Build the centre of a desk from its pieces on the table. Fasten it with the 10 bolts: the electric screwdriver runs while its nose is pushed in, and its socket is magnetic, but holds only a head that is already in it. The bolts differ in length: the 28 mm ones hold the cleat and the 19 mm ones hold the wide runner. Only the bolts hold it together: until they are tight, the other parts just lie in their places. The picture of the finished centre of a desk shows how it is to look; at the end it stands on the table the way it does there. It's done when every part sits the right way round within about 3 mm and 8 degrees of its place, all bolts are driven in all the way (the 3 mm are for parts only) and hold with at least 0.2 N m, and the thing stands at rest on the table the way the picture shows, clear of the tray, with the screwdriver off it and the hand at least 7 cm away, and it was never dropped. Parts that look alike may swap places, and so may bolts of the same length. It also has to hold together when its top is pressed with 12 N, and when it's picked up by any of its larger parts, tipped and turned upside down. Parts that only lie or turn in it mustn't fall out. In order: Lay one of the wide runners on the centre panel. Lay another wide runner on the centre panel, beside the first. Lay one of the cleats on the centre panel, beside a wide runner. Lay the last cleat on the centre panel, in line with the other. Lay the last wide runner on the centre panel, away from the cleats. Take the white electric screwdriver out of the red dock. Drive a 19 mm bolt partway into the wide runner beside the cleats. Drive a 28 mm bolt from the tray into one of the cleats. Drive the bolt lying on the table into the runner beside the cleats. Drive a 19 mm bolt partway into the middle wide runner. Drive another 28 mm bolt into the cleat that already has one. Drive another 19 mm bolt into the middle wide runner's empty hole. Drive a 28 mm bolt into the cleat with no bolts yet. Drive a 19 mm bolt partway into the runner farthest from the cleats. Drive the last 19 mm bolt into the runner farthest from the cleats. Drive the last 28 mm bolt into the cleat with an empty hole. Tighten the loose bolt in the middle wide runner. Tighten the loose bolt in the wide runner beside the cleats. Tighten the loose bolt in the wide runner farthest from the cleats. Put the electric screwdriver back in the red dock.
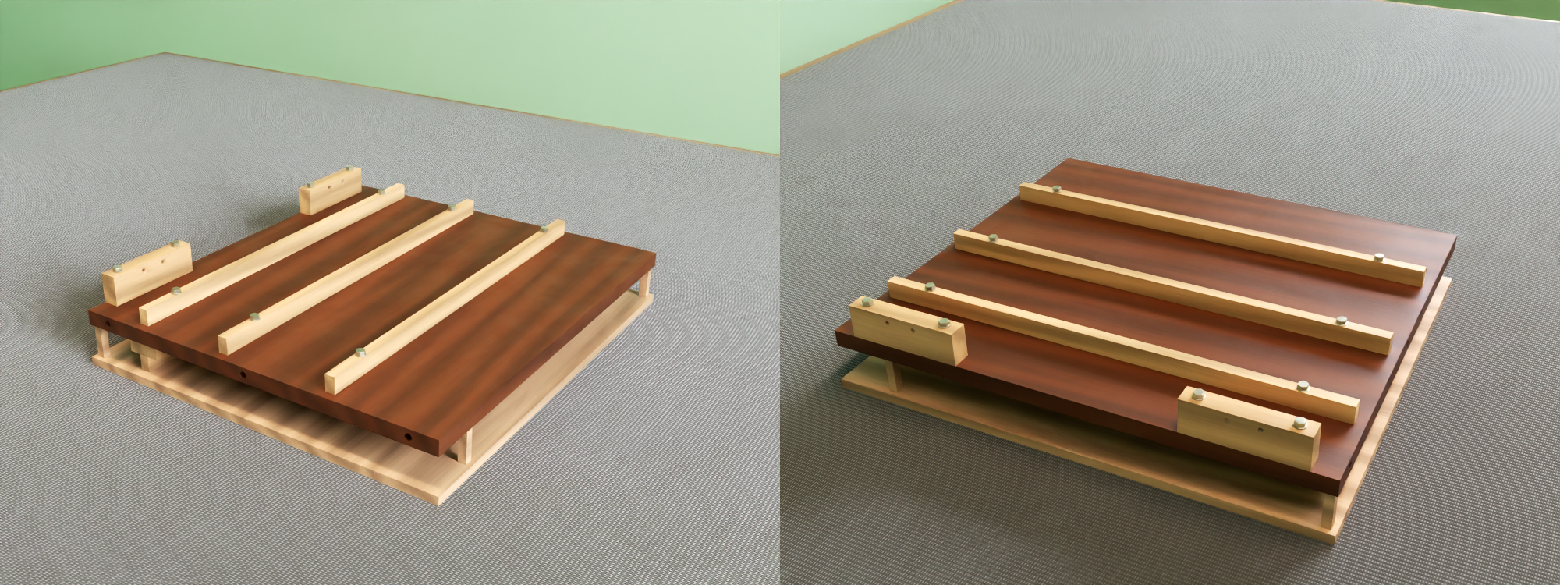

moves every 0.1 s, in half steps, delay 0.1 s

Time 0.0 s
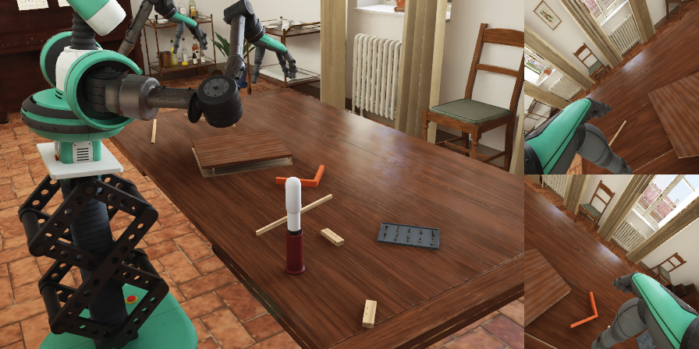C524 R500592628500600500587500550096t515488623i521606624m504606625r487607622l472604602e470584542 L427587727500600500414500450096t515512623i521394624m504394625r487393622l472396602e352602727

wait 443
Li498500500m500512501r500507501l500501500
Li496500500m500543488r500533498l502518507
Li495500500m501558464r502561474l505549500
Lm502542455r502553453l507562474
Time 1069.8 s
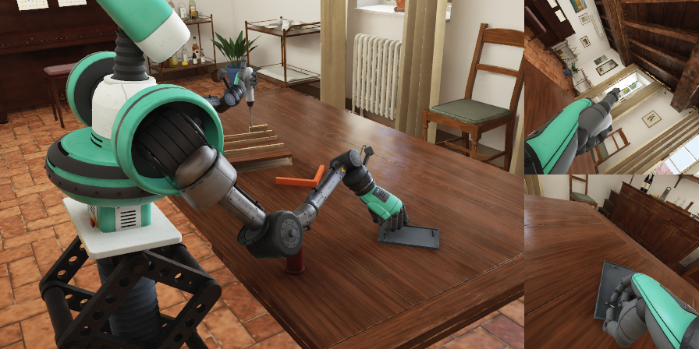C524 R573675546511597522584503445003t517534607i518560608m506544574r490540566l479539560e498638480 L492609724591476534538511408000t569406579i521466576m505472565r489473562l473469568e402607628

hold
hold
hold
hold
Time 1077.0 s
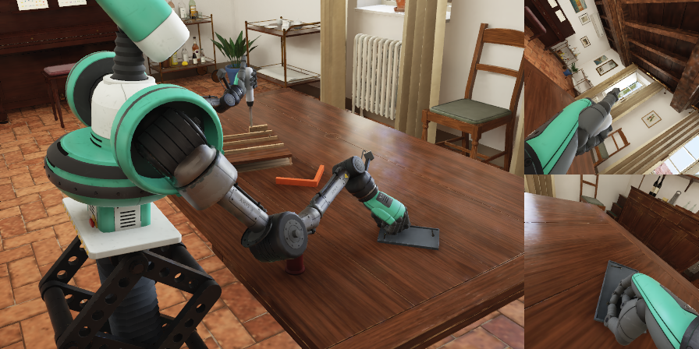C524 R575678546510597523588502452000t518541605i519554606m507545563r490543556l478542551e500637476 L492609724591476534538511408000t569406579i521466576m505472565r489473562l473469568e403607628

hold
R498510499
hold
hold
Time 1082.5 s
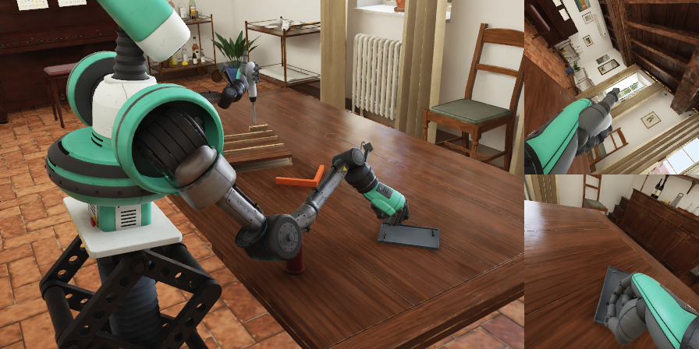C524 R574671547510596525590502456000t518541605i519553607m507545563r490543556l478542551e497639478 L496603718590474536539506408000t569406579i521466576m505472565r489473561l473469568e398606628

R501464528520476492500i503486489 L547504410486496486500
R501466532522472493500 L550502407486496486500e516518491
R501468532522470493500 L553502406484496486500
R501468534522470491500 L554502407484496486500
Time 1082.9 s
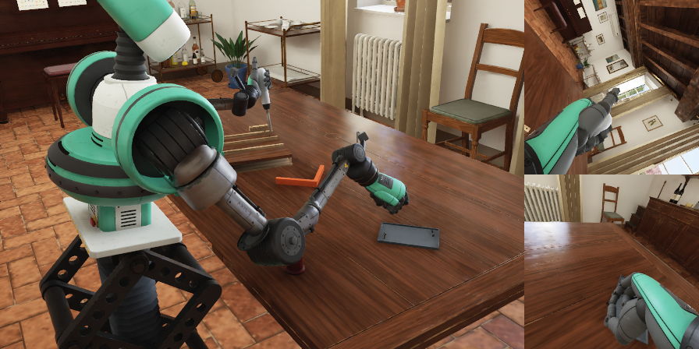C524 R575664554509591540596503472000t518541605i519553607m507545563r490543556l478542551e498639474 L505604700585469542541492409000t569406579i521466576m505472565r489473561l473469568e399610626

R501468534522472491500t501513492 L557504406484496486500
R502466535522472491500 L554502407486494486500e552530480
R501466532522472491500 L552500408486494486500
R501466532522472491500 L554498407485496484500
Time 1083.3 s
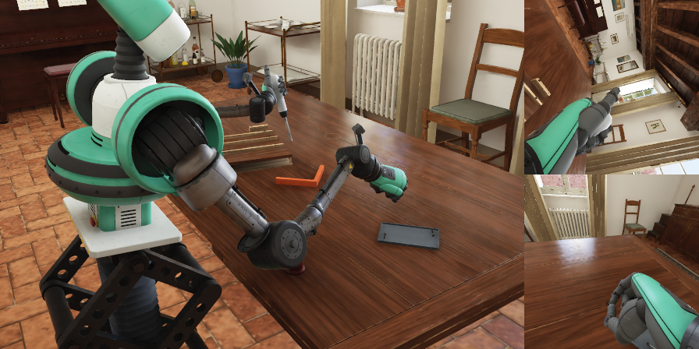C524 R575657562504584555600499493000t518541605i519553607m507545563r490543556l478542551e499639470 L516605681580466549544478413000t569406579i521466576m505472565r489473561l473469568e407616623

R502470535522470491500 L555498405485496484500e565528466
R500480540522470491500 L555498405484496486500
R495490543522472491500 L556500408484496486500
R490502547522472491500 L551504410484494486500e570516453
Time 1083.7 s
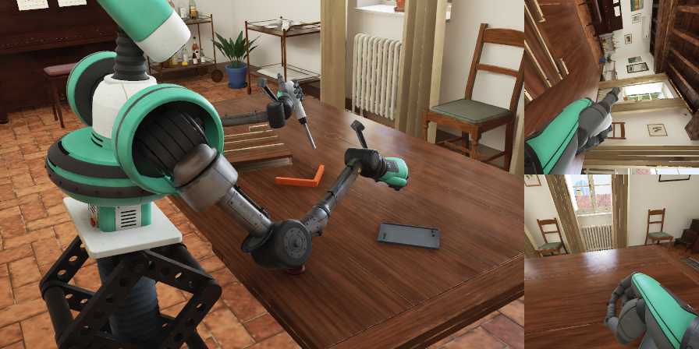C524 R575652571496574567599492514000t518541605i519553607m507545563r490543556l478542551e501638469 L528606661575463555543463418000t569406579i521466576m505472565r489473561l473469568e420623616

R486514550524472492500 L546506408484494486500
R486520552524470492500 L543504409486496486500
R483524553522470493500e529472508 L541502415486496486500e559504447
R484524550520474492500 L535498432488496487500
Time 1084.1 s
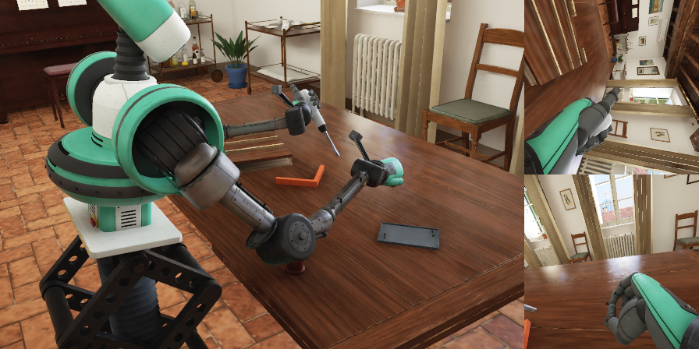C524 R572654582485563576593482533000t518541605i519553607m507545563r490543556l478542551e503636470 L537607642569462562541450424000t569406579i521466576m505472565r489473561l473469568e434626605

R486524544519476494500 L529496449491498490500
R487520542517478493500 L518500466493500495500
R489514543517480493500 L509498480
R487510536515482495500 L507502487496500499500
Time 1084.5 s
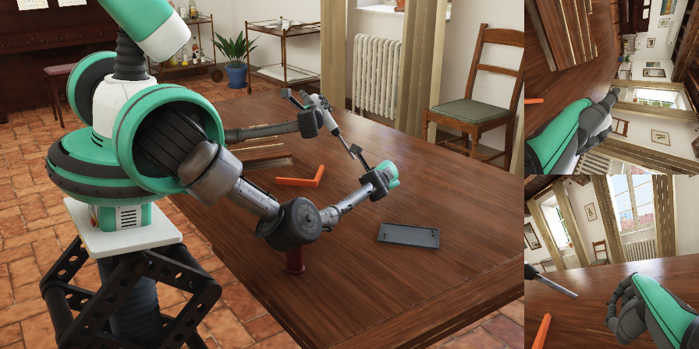C524 R569658591474554580585473545000t518541605i519553607m507545563r490543556l478542551e507631477 L543607632565461565539444427000t569406579i521466576m505472565r489473561l473469568e443626597

R488506523510486495500 L506506489
R492504510 L508510488
L511514487
L510514489
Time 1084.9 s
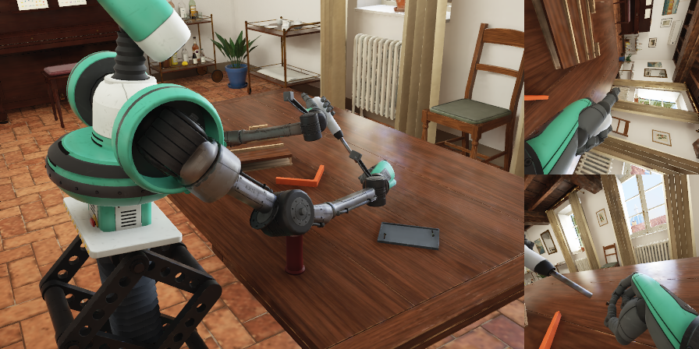C524 R567660596469549581581469550000t518541605i519553607m507545563r490543556l478542551e504630487 L545609630565461566539443428000t569406579i521466576m505472565r489473561l473469568e445626594

L510510491e510494495
L506506494
hold
hold
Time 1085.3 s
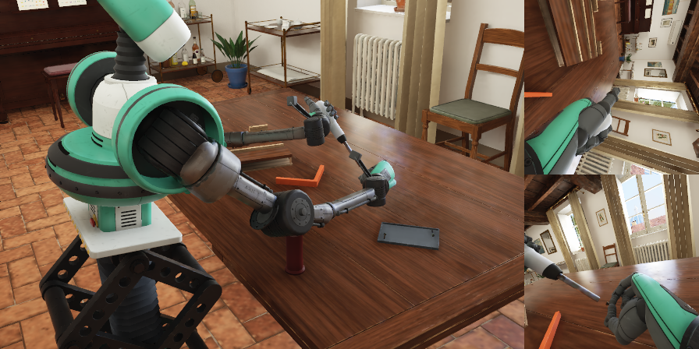C524 R567660596469549581581469550000t518541605i519553607m507545563r490543556l478542551e504630487 L546611629565461566539443428000t569406579i521466576m505472565r489473561l473469568e447625593

R500498500
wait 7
Rt501513493
hold
hold
hold
Ri503486488
hold
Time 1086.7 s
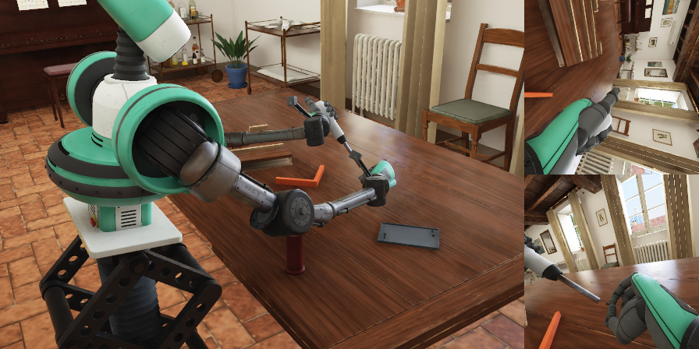C524 R567660596469549581581469550000t518541605i519553607m507545563r490543556l478542551e504630487 L546612629565461566539443428000t569406579i521466576m505472565r489473561l473469568e447625593

hold
hold
hold
hold
Rt501512493
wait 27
R498498499
R496498501
R493496502
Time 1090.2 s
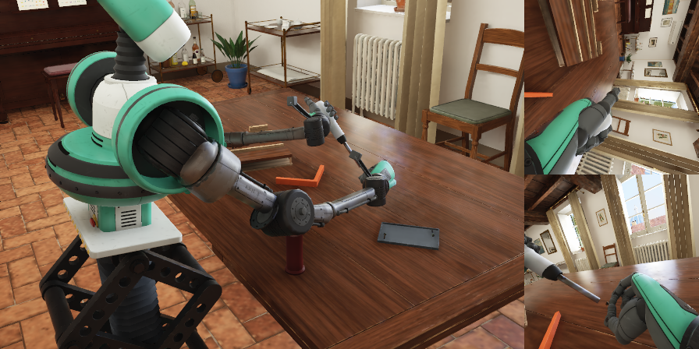C524 R567660596469549581581469550000t518541605i519553607m507545563r490543556l478542551e504630487 L546612629565461566539443428000t569406579i521466576m505472565r489473561l473469568e447625593

R490494503
R490494503
R490492503
R492492504
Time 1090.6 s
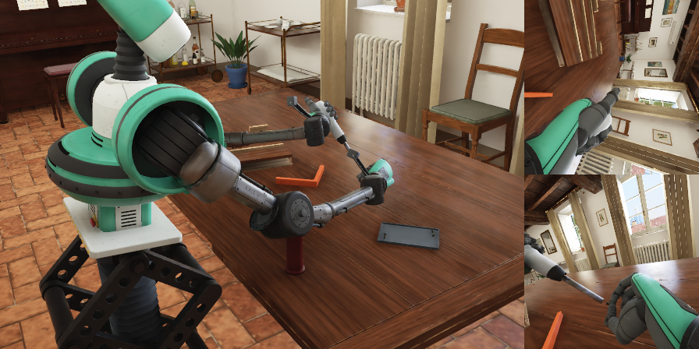C524 R565659597469549581581469550000t518541605i519553607m507545563r490543556l478542551e504631486 L546612629565461565539443428000t569406579i521466576m505472565r489473561l473469568e447625593

R492492504
R493496502
R497496501
R501494503
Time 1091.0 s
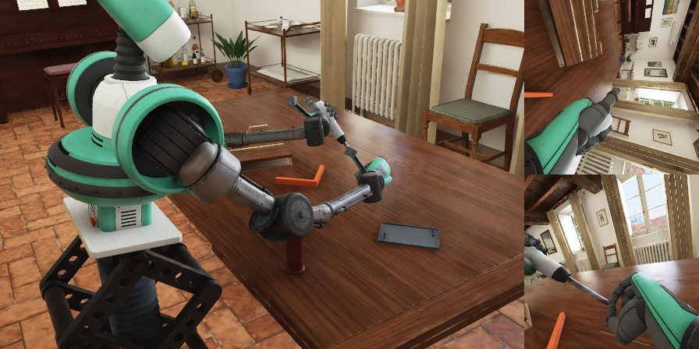C524 R564658597469550581581469550000t518541605i519553607m507545563r490543556l478542551e504631485 L546612629565461566539443428000t569406579i521466576m505472565r489473561l473469568e447625593

R501496504
R497500503
R494498500
R494496498
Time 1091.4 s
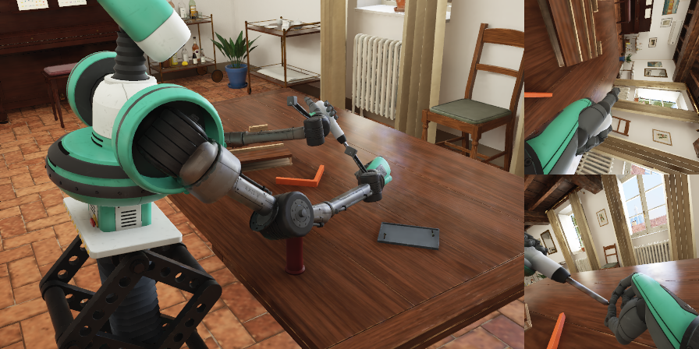C524 R564658598469549581581469550000t518541605i519553607m507545563r490543556l478542551e504631486 L546611629565461566539443428000t569406579i521466576m505472565r489473561l473469568e447625593

R498496499 Ll500499496
R501498504
R499498502
R496498499
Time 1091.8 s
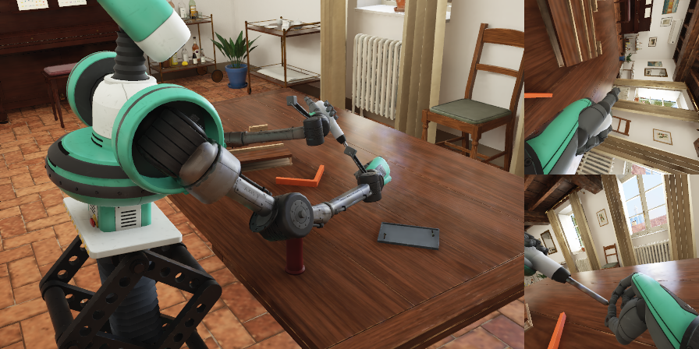C524 R564658598469549581581469550000t518541605i519553607m507545563r490543556l478542551e504631486 L546611629565462565539443428000t569406579i521466576m505472565r489473561l473469567e446625593

R497496497
R501494498
R500496500i503485487
R499498504
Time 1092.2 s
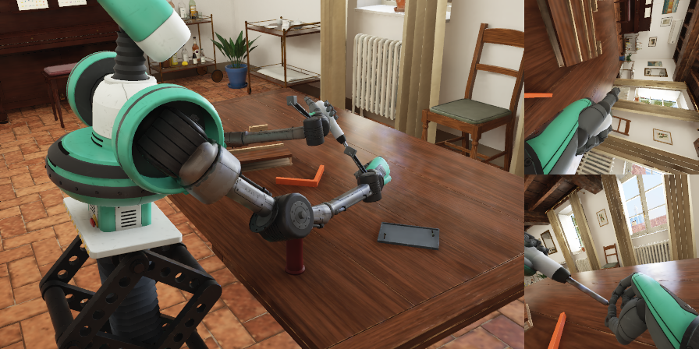C524 R564657597469549581581469550000t517541605i519553607m507545563r490543556l478542551e504631485 L546611629565462565539443428000t569406579i521466576m505472565r489473561l473469567e446625593

R496498501
R494496498
R498494499
R501494503 Lr500498495l500499496
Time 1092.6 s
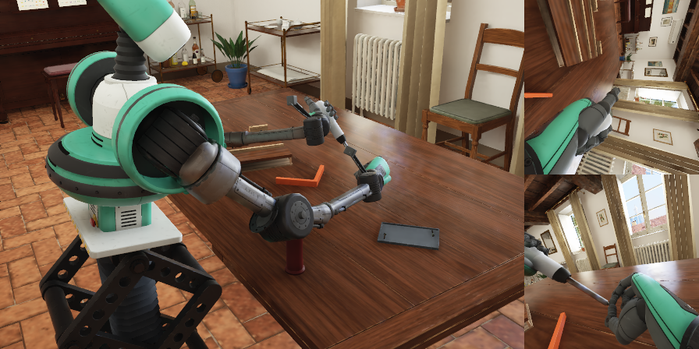C524 R563657597469549581581469550000t517541605i519553607m507545563r490543556l478542551e504632485 L546611629566462565539443428000t569406579i521466576m505472565r489473561l473469567e446625593

R499496504
Rt502512494
hold
hold
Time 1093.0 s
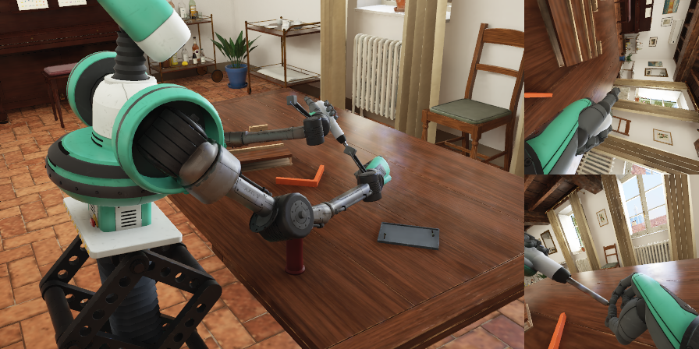C524 R564657598469549581581469550000t517541605i519553607m507545563r490543556l478542551e504631485 L546611629565462565539443428000t569406579i521466576m505472565r489473561l473469567e446625593

hold
R497498501
hold
hold
hold
Rt503512494
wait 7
R497496501500498500500 L499498496505506493500
R500496500500496500500 L501494492511516487500
R500498500497496501500 L501494490517522483500
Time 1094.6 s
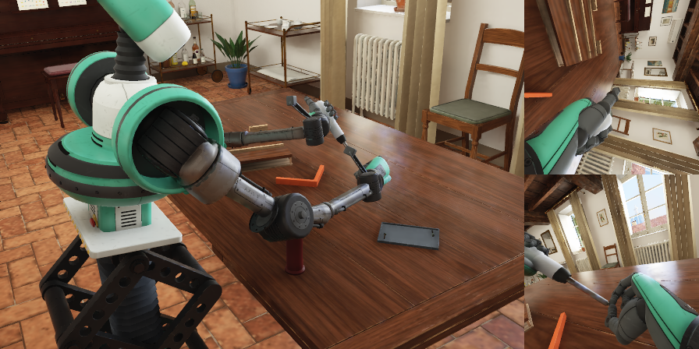C524 R564657598469549581581469550000t517541605i519553607m507545563r490543556l478542551e504631485 L546611628566460564537443426000t569406579i521466576m505472565r489473561l473469567e446626594

R497496501497496503500 L500492489517524483500
R497498501497496503500 L498494489517524483500
R499496502497496501500 L498494489519524483500
R499498502497496501500 L500494487519524483500
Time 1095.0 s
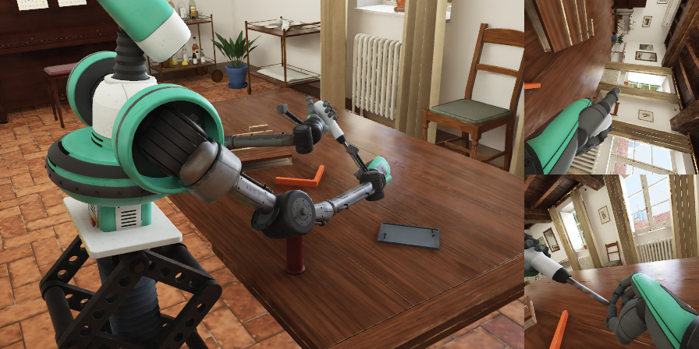C524 R563657597466550579580471553000t517541605i519553607m507545563r490543556l478542551e505630486 L547610626570446546517450415000t569406579i521466576m505472565r489473561l473469567e439628599

R499498502497496503500 L500492489517524483500e478494526
R499498502497496503500 L498492489517524483500
R499496502497496503500 L497490490517524483500
R498498499497496501500 L497492490516526485500
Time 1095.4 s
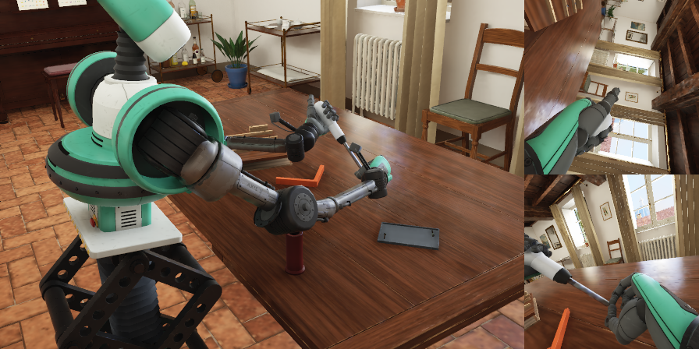C524 R564657598463551577579473556000t517541605i519553607m507545563r490543556l478542551e506628487 L546608623570433525496461408000t569406579i521466576m505472565r489473561l473469567e434627604

R498498499497496501500t503512494 L497494490516526485500
R498498499497496503500 L495496490517524483500
R497498501497496503500 L495494490516524485500
R497498501 L496496492510516489500l500499496
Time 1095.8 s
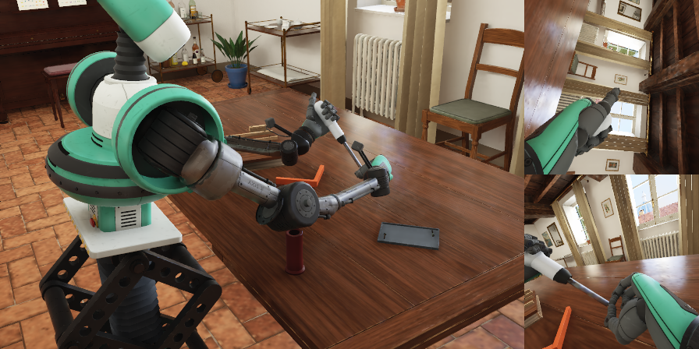C524 R563657598460552575578476558000t518541606i519553607m507545563r490543556l478542551e507627488 L546607620564424504475475407000t569406579i521466576m505472565r489473561l473469567e431626608

hold
hold
hold
hold
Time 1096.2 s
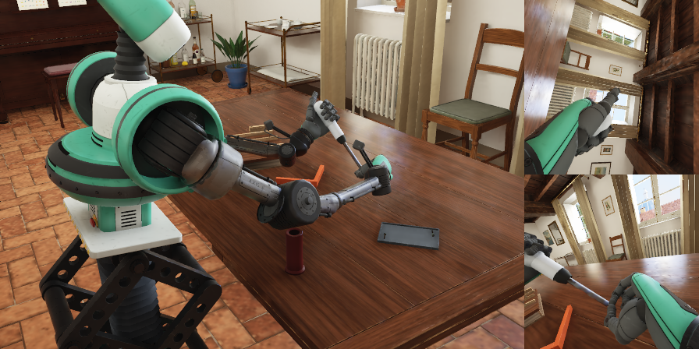C524 R563657598458552574577477559000t518541606i519553607m507545563r490543556l478542551e507626489 L545606619561421495467481408000t569406579i521466576m505472565r489473561l473469567e430625609

L501498498498500499500
R498498499
R500500500 L500498500498498499500
R500500500 L501500503492490504500
R500500500501502498500 L502500505486482510500e508506488
R498500499503504497500t502516489i502488493 L502500505483478513500
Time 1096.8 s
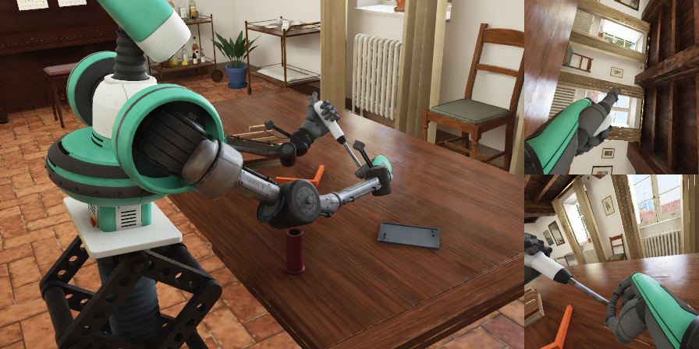C524 R563657598458552575577477559000t518541606i520551605m507545563r490543556l478542551e507626489 L545607620563422500471477407000t569406579i521466576m505472565r489473561l473469567e430625609

R498498499503504497500 L504498508483476513500
R498498499503504497500t502515491 L502500507483476513500
Rt501512492i502489493 L502500507483478513500
R498502499t501509494i502491495m500500501r499499501 L501500504486486510500
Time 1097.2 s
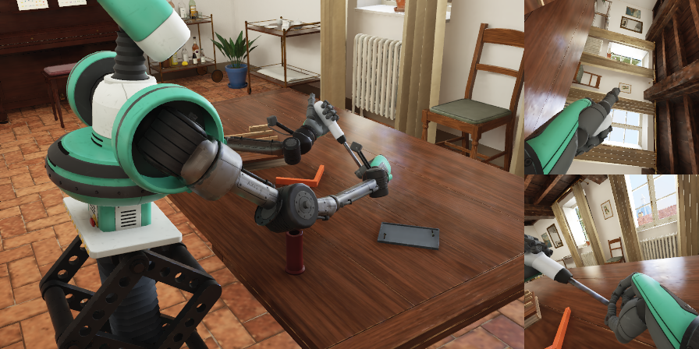C524 R563657598462551577578474557000t518543606i520551606m507545563r490543556l478542551e506627488 L546608622569430518490466407000t569406579i521466576m505472565r489473561l473469567e432627605

Rt500507496i501494497m500500502r500499502l501499501 L499498502
Rt500504498i501496499m500500503r500499503l501499502
Rt500505497i501496498m500499503r500499503l501499503 L500498500498500499500
Rt500506496i500495497m500499503
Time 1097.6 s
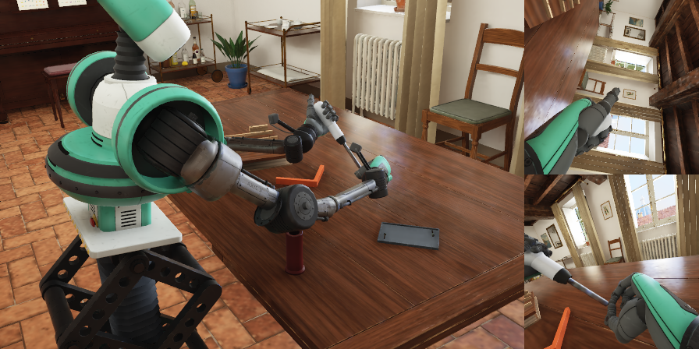C524 R563658598462551577578474556000t518542606i520551607m507544565r490542558l479541553e506628488 L546608623570433524495462408000t569406579i521466576m505472565r489473561l473469567e433628604

Rt500507496i500494497
Rt501508496 L498496499498500499500
Rt501508495i502493496
Rt501509494i502492495m500501500
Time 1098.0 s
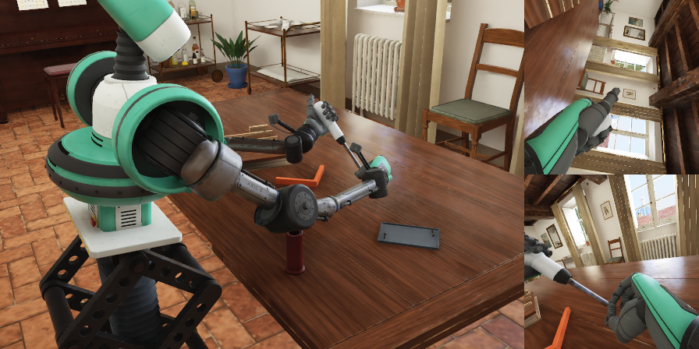C524 R563658598462551577578474556000t518543606i519551607m507543567r490542560l479540554e506628488 L546608623570433524495463407000t569406579i521466576m505472565r489473561l473469567e433628604

Rt501510494m500501499 L501496498
Ri502491495r500500499l500500499
Rt501511493i502490494
hold
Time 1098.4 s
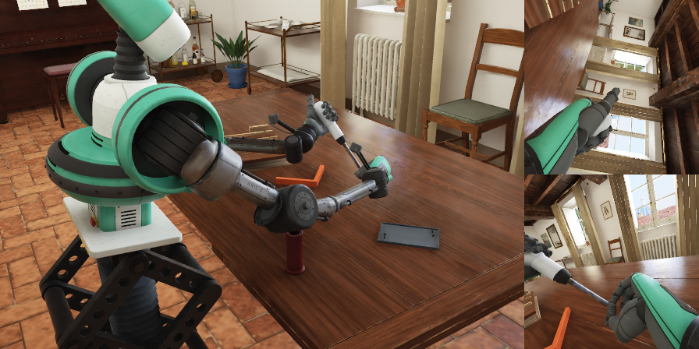C524 R563658598462551577578474556000t518543606i519551607m507544566r490542559l479540554e506628488 L546608623570433524495463407000t569406579i521466576m505472565r489473561l473469567e433628604

Rm500500499
Rl500501500
Rt501512492
Ri502489493r500501499
Rt501513492l501500499
Ri502488492
Ri502489493m500500499
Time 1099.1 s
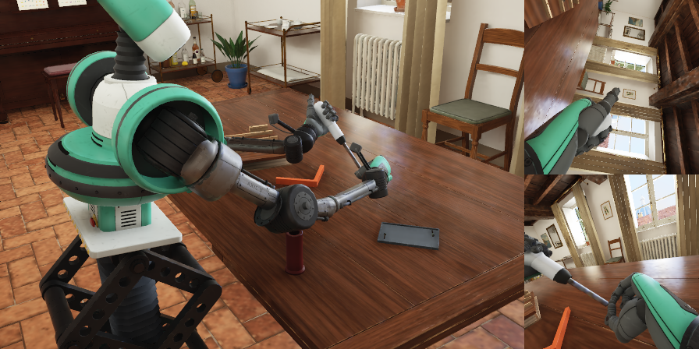C524 R563658598462551577578474556000t518543607i519551608m507544566r490542558l479541553e506628488 L546608623570433524495463407000t569406579i521466576m505472565r489473561l473469567e433628604

Rt501512492
hold
hold
Rm500500501
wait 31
R498498499
hold
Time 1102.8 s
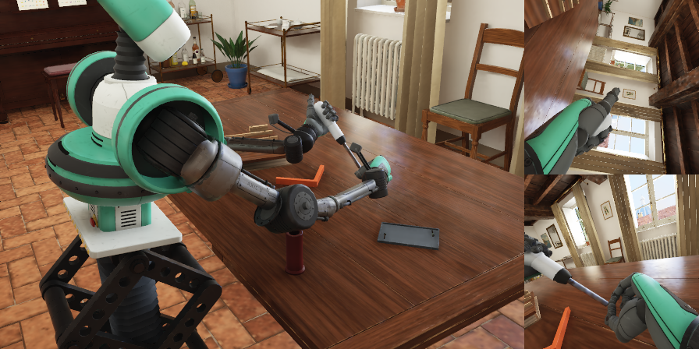C524 R563658598462551577578474556000t518543607i520551608m507544566r490542558l479541552e506628488 L546608623570433524495463407000t569406579i521466576m505472565r489473561l473469567e433628604

R498498499t501510493i502491494r500499501l500500501
Rt500502496i500498497m500499504r500498503
Rt500493500i499507499m500500505r500499503l501499505
Rt500490500i499510500m500500504r500497504l500499504
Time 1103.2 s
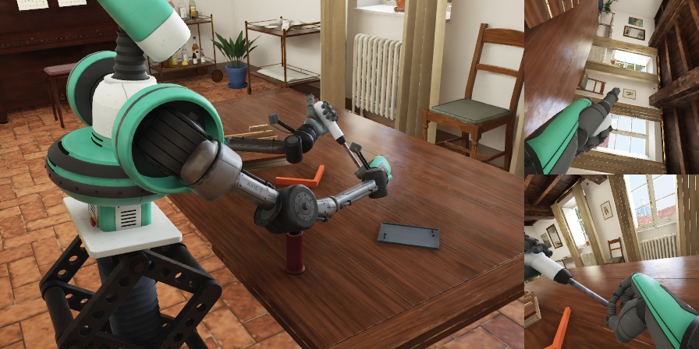C524 R563657598462551577578474556000t518542606i519551607m507544568r490541560l479541554e506628487 L546608623570433524495463407000t569406579i521466576m505472565r489473561l473469567e433628604

Ri499509502r500498504l500500503
Rm499500502r500499503l500500502
Rl500500502
Rm500500502r500501501
Rm500500502r500501501l500499501
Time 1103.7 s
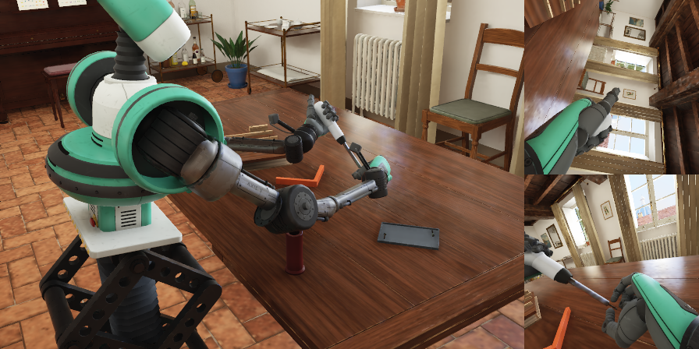C524 R563657598462551577578474556005t518533606i518561608m506544572r490539565l479540559e506628487 L546608623570432524495462408000t569406579i521466576m505472565r489473561l473469567e433628603

Rm500500502r500501501
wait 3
R498498499
hold
hold
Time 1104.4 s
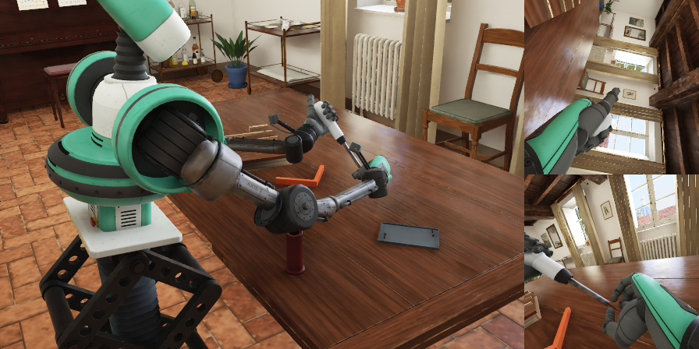C524 R563657598462551577578474556005t518533606i518561608m506544574r490540566l479539559e506628487 L546608623570432524495462408000t569406579i521466576m505472565r489473561l473469567e433628603

hold
hold
hold
hold
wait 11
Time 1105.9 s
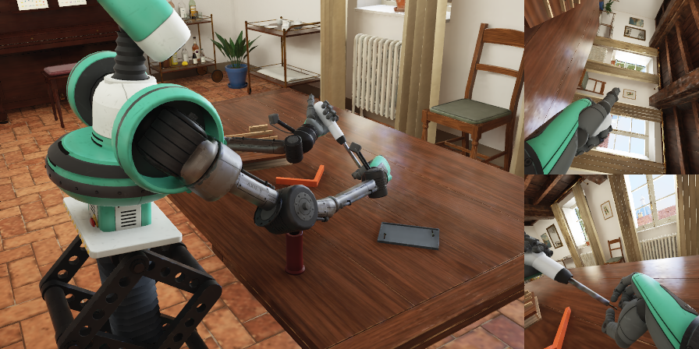C524 R563657598462551577578474556005t518533606i518561608m506544574r490540566l479539559e506628487 L546608623570432524495462408000t569406579i521466576m505472565r489473561l473469567e433628603

hold
hold
hold
hold
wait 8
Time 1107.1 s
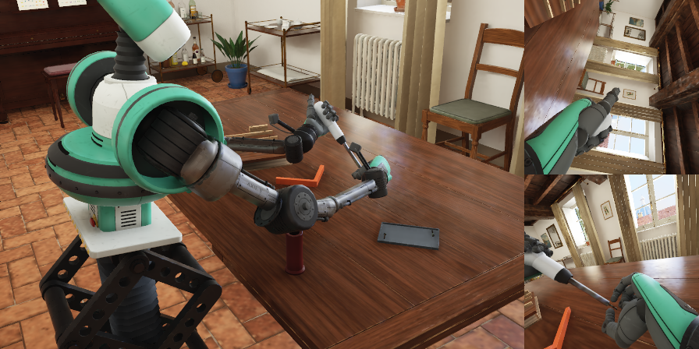C524 R563657598462551577578474556005t518533606i518561608m506544574r490540566l479539559e506628487 L546608623570432524495462408000t569406579i521466576m505472565r489473561l473469567e433628603

hold
hold
hold
hold
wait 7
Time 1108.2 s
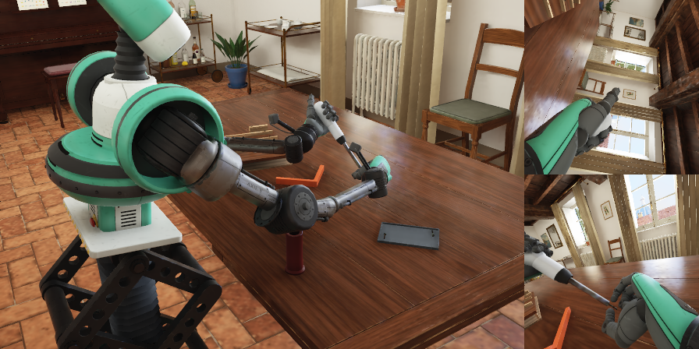C524 R563657598462551577578474556005t518533606i518561608m506544574r490540566l479539559e506628487 L546608623570432524495462408000t569406579i521466576m505472565r489473561l473469567e433628603

hold
hold
hold
hold
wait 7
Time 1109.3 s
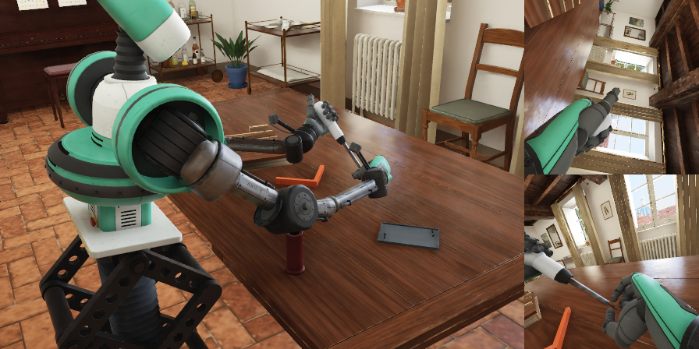C524 R563657598462551577578474556005t518533606i518561608m506544574r490540566l479539559e506628487 L546608623570432524495462408000t569406579i521466576m505472565r489473561l473469567e433628603

hold
hold
hold
hold
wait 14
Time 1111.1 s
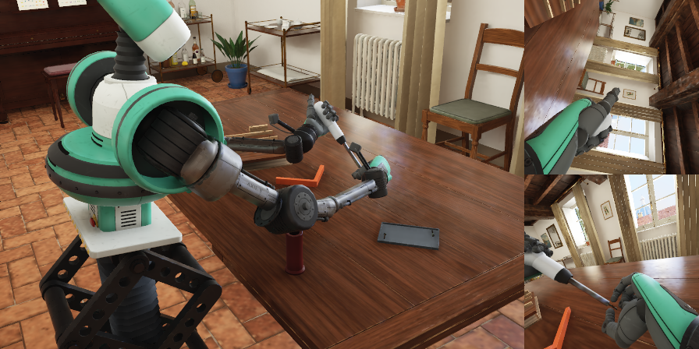C524 R563657598462551577578474556005t518533606i518561608m506544574r490540566l479539559e506628487 L546608623570432524495462408000t569406579i521466576m505472565r489473561l473469567e433628603

hold
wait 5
R502498494 L497494503
R505498487498502499500 L494490506
R508502473494506500500 L483484511501500503500
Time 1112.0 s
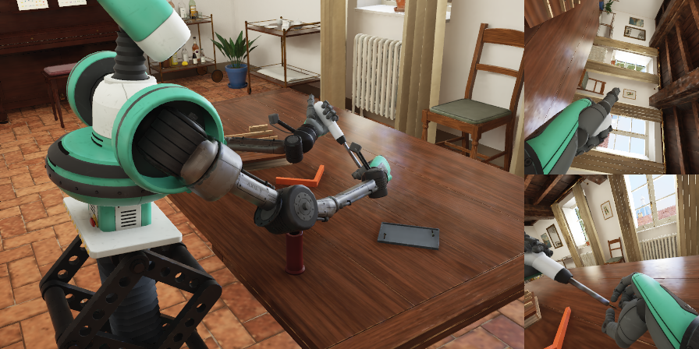C524 R563657597462551577578474556005t518533606i518561608m506544574r490540566l479539559e506628486 L546608623570432524495462408000t569406579i521466576m505472565r489473561l473469567e433628604

R509504463490512503500 L474480514
R506506453486518504500t500501500i500499500 L457478521502496505500
R500506445480522503500t499500500 L442480526506494508500
R496508441477524505500t500501500 L426482535510492514500e428486547
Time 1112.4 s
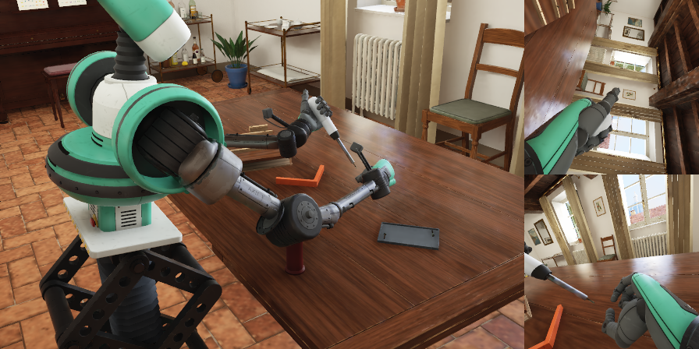C524 R565658590468556576583478551005t518533606i518561608m506544574r490540566l479539559e508630477 L541605626571434524497463407000t569406579i521466576m505472565r489473561l473469567e427628608

R494508440477526505500t500501500i500499500 L415484542511492517500
R493510442477528505500t500502499i500497499 L408484544510490519500
R495510443477528505500t500504498i500495498m500500497r500500497l500500498 L404486542512488519500
R499510444476528506500t500501500i499500500m500500501r500500501l501500500 L404484544512488519500e405454540
